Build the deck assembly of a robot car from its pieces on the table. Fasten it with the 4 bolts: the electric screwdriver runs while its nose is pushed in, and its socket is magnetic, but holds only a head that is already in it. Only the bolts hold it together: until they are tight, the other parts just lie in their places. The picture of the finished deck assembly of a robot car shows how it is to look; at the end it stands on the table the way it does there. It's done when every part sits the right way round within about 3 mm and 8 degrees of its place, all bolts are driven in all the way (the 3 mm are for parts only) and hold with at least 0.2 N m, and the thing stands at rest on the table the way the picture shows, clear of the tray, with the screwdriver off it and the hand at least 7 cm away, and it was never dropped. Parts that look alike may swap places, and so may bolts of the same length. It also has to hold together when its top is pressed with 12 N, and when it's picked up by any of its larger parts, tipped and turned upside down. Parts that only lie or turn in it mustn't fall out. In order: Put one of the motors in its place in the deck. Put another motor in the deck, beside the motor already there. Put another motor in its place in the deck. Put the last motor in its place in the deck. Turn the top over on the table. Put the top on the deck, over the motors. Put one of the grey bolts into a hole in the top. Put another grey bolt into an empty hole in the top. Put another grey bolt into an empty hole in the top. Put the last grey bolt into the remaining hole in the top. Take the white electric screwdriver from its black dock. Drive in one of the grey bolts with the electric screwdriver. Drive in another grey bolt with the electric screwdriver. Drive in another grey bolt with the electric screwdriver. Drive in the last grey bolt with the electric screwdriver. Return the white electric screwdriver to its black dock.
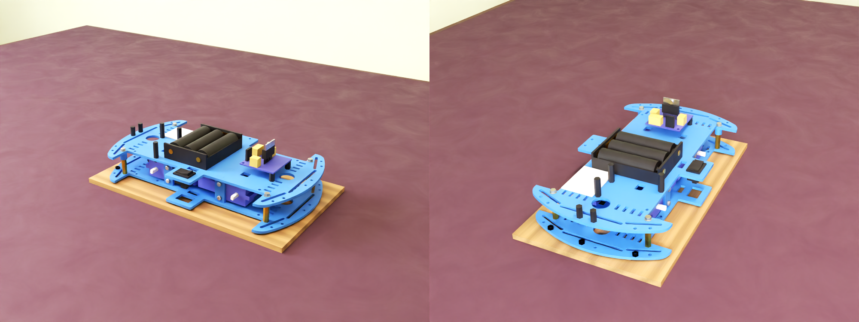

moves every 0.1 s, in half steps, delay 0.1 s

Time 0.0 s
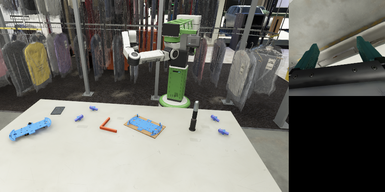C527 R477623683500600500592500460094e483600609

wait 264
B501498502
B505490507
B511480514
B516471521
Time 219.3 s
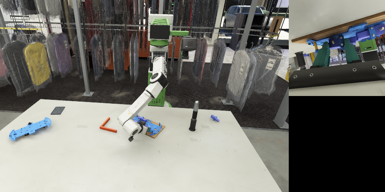C527 R511693503542555573418489556037e528609514

hold
R501502498
hold
R501500498498500501500
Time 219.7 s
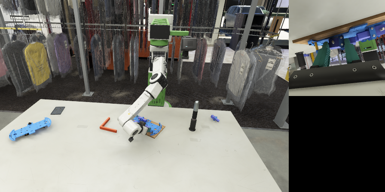C527 R511694503542554573418489555037e528610514

R502500499493498504500
R502500499488498507500
R502500501483500507500
R502500501481500507500
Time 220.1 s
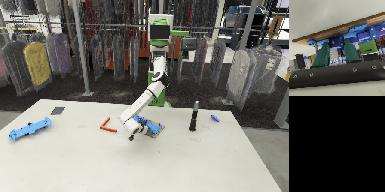C527 R511694503539561569418490556037e533605513

R502500501482498505500
R502500501480498502500
R502500501481500500500
R502500501484500499500e521480500
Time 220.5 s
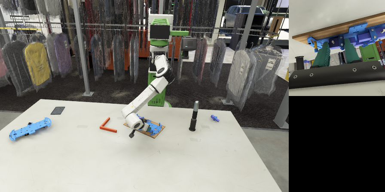C527 R511694504537570561417495556037e538598513

R500500500487500496500e518492501
R500500500489500495500
Re508504500
hold
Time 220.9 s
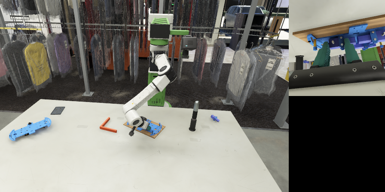C527 R511694504539573556417501556037e541597513

hold
hold
hold
hold
hold
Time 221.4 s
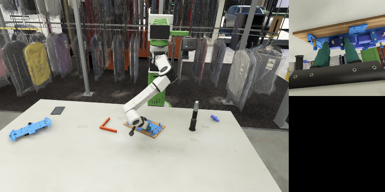C527 R511694504539573556417501556037e541597513

R500500500498500499514
R500500500498500499508
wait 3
R500500500
hold
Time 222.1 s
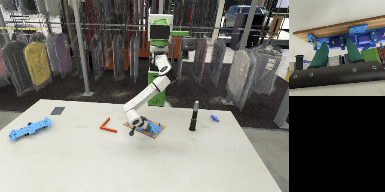C527 R511694504539574555417501556045e541597513

R500498500
R499494498
R496488493
R493480489
R490466486
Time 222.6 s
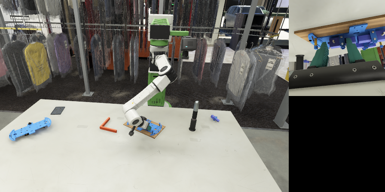C527 R510692503539574555417501556045e541596513

R488454484
R490452486
R492454491
R494462494
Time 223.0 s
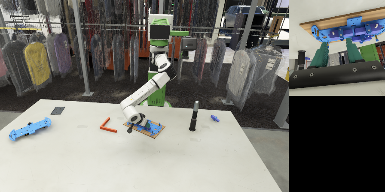C527 R508683500539574555417501556045e540590513

R495474494
R497486495
hold
hold
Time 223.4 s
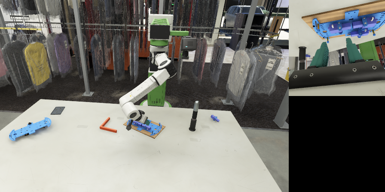C527 R507678499539574555417501556045e539588513

hold
hold
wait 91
B496502500
B488507500
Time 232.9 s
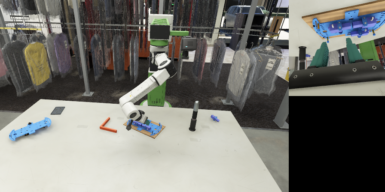C527 R508679499539574556417501556045e540588514

B480513501
B472518501
B465522501
B459526502
